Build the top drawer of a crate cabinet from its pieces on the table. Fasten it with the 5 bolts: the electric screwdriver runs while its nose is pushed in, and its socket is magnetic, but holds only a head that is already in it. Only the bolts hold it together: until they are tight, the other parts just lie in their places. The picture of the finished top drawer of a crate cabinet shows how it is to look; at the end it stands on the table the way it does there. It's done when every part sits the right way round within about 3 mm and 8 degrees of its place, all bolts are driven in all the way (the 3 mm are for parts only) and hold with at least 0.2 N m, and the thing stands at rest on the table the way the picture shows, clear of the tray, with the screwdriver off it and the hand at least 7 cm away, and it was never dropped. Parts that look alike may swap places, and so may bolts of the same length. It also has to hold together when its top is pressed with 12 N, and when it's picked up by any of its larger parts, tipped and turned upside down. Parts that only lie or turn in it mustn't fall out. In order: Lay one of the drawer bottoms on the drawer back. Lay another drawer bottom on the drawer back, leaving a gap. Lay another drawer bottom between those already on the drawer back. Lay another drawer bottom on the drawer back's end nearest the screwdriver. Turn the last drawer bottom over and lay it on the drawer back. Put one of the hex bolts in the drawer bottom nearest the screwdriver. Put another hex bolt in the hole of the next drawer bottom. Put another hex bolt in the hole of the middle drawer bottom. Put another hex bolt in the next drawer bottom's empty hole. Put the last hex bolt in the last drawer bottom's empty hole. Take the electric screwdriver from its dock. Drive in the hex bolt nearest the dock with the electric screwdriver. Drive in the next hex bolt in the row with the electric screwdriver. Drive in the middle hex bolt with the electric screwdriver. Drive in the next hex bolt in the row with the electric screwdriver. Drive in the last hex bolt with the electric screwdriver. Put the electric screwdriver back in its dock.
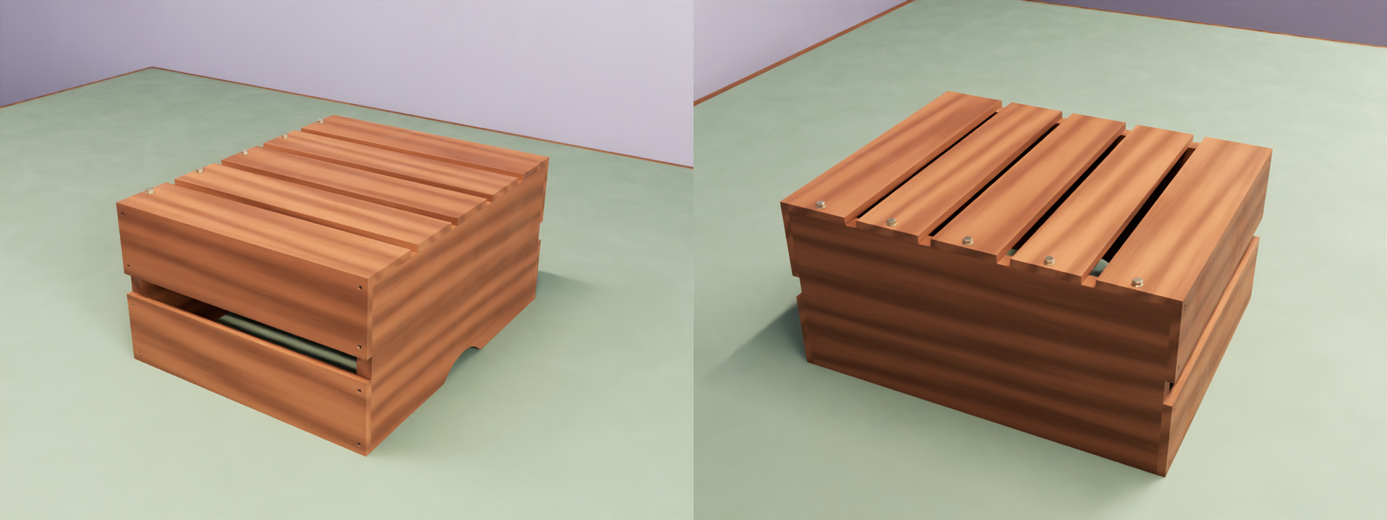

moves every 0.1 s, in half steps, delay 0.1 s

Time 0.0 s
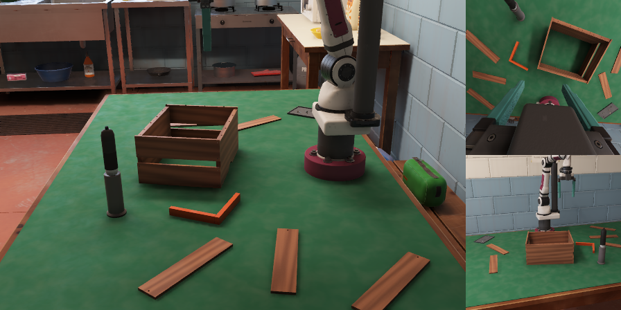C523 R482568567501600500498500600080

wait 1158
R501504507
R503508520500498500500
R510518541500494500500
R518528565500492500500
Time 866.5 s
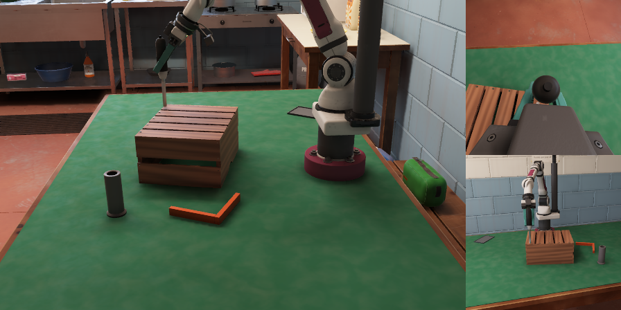C523 R441597633444582508514500599031

hold
hold
R500510500
hold
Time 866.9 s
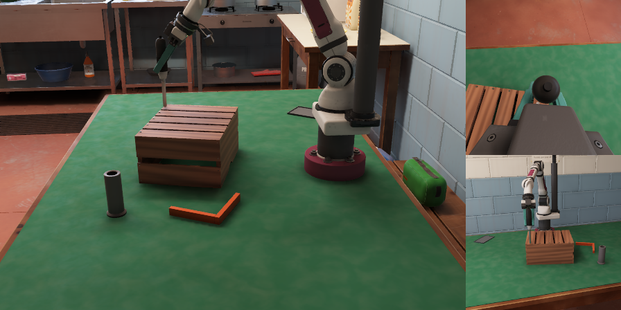C523 R441597633444582508514500599031

R499510502
hold
R499512502
hold
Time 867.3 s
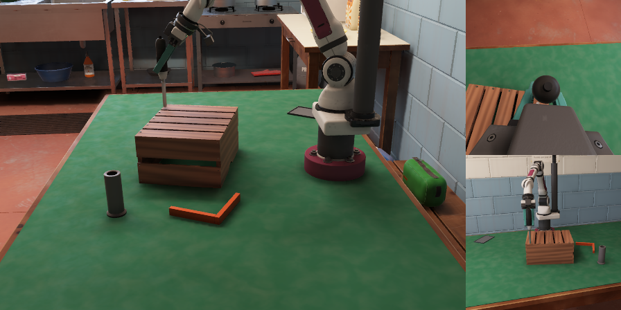C523 R441597633444582508514500599031

hold
hold
hold
hold
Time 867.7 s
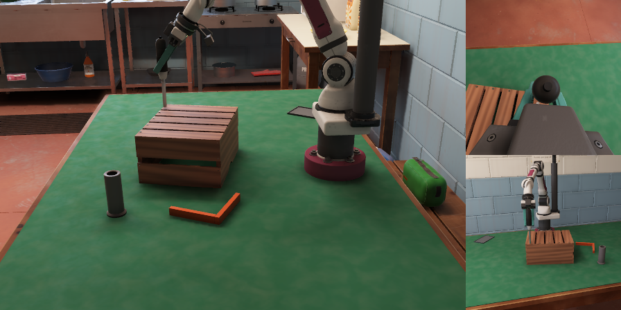C523 R441597633444582507514500599031

hold
R500510500
hold
hold
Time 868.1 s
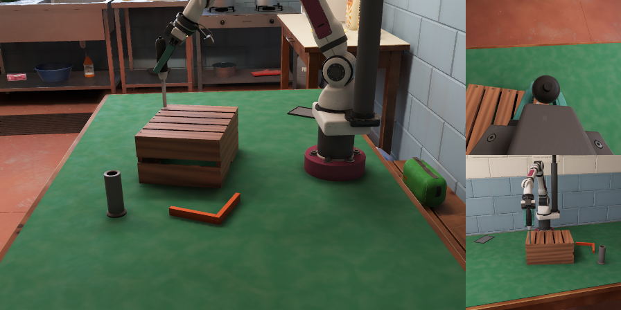C523 R441597633444582508514500599031

hold
hold
hold
hold
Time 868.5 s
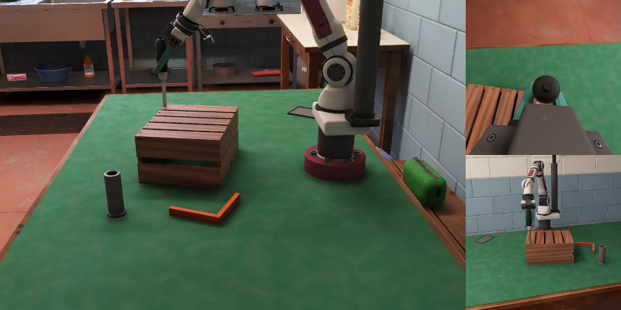C523 R441597633444582507514500599031

hold
hold
hold
hold
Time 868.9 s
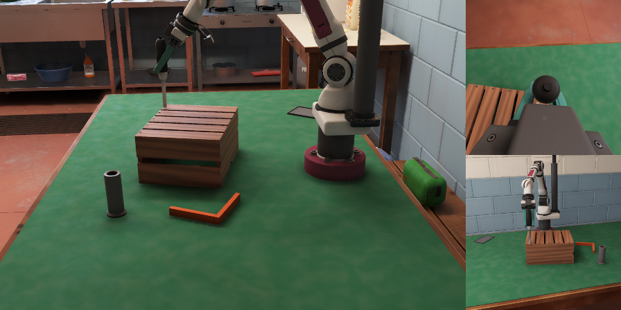C523 R441597633444582508514500599031

hold
hold
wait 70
R497482501
R495444502
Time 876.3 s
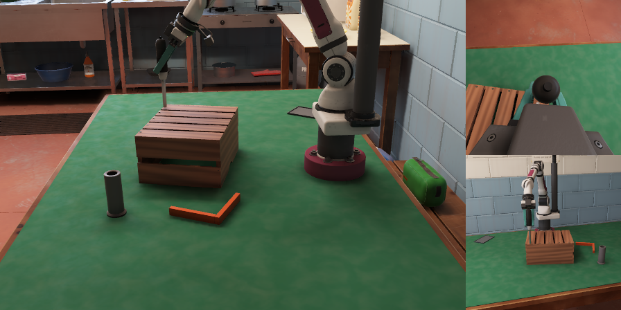C523 R441597633444582508514500599031

R495436497
R497452487
R493472461
R488482431
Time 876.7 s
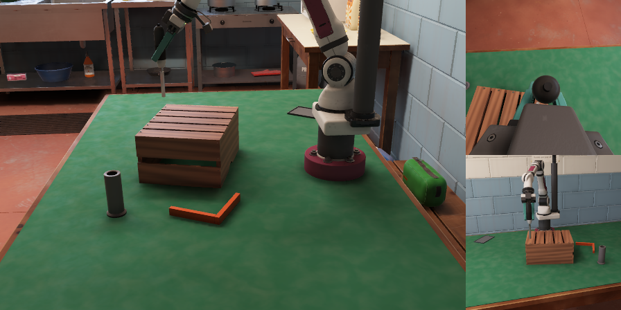C523 R440587632444583508514500599031

R484486409
R479490400
R477494394497498501500
R476496389
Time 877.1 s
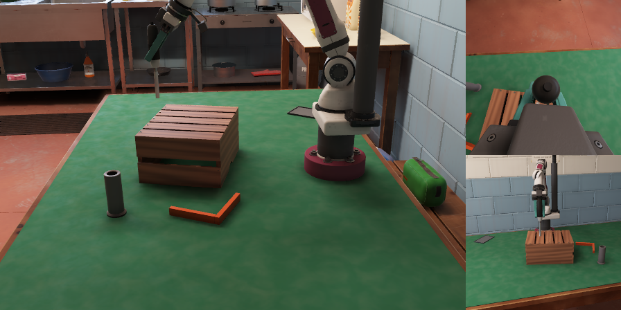C523 R437584613444583509515499599031

R475498386
R475502386
R477506390
R483508393
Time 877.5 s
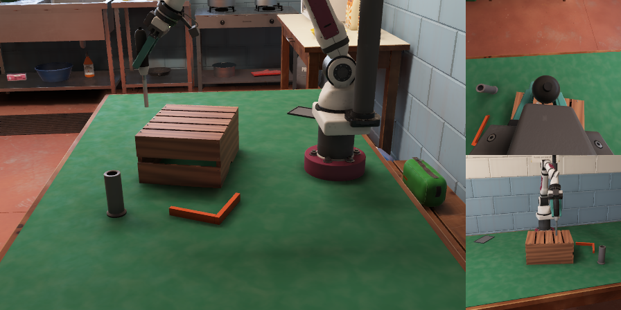C523 R432585590444582509514499599031

R485514393
R482516394
R480518393
R478518393
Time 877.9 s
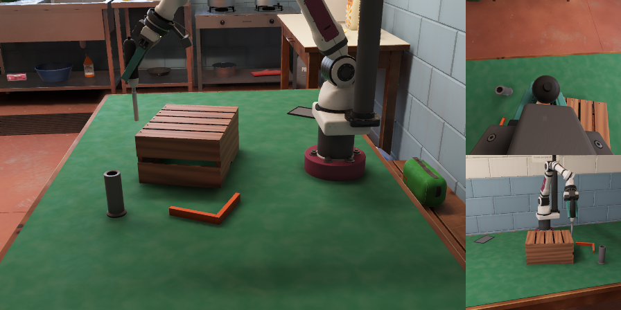C523 R428588568444582509515499599031

R478516393
R478516393
R478520393
R479528395
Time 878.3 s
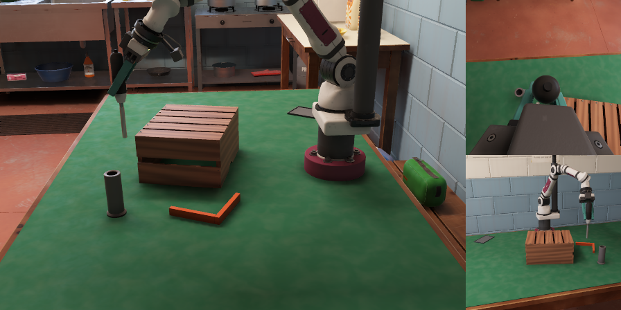C523 R424591546444582509515499599031

R482542412
R485556436
R489572463
R494584486
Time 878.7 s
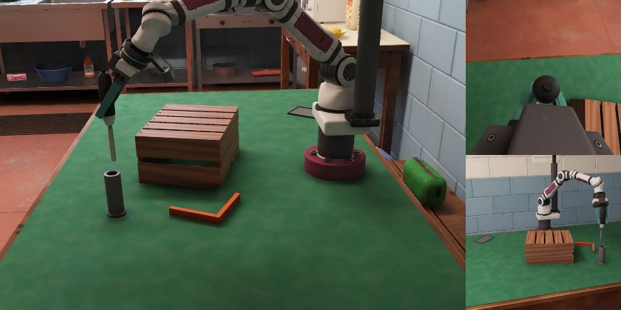C523 R421601530444582509514499599031

R499590497
R503590504
R502580505
R503566504
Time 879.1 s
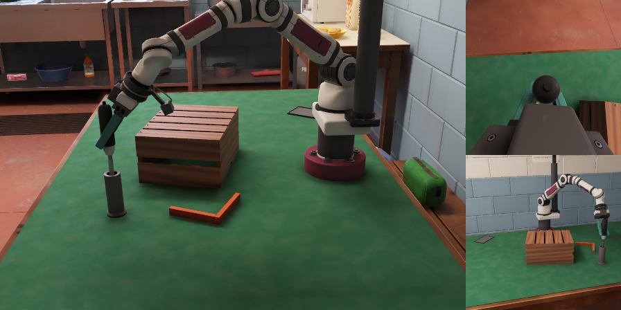C523 R421619529443582508514500599031

R502546501
R500528500499500502500
R501520498
R499518497
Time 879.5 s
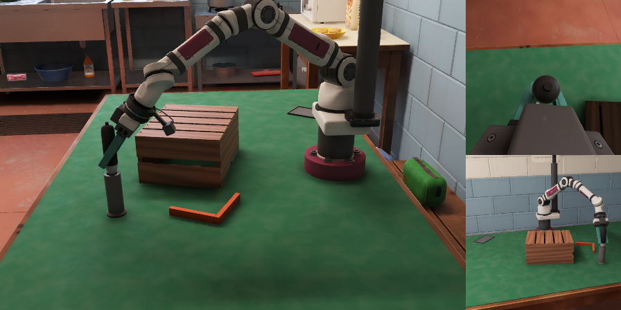C523 R420628529443582508514500599031

R499512497
hold
R501504498
hold
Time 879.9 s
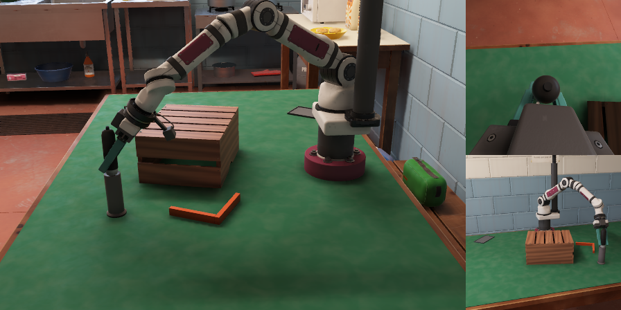C523 R420629529443581509514500599031

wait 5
R501506498498500499521
hold
hold
hold
